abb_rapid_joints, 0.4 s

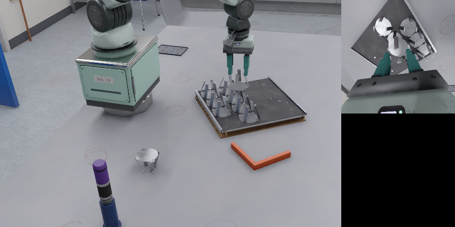R joints 24 43 42 116 -46 39 -46, 426 36 173, 0 0 -100, -100 -8 0, 43. Camera 714 -1230 812, -34 78 -52, 93 36 -7
MoveAbsJ [23.8,42.8,42.3,116.0,-46.4,39.3,-45.7], vmax, fine, tool0;
g_MoveTo 42.6;

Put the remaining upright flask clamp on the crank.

MoveAbsJ [15.9,51.2,49.9,104.4,-51.1,50.3,-72.0], vmax, fine, tool0;
g_MoveTo 32.7;
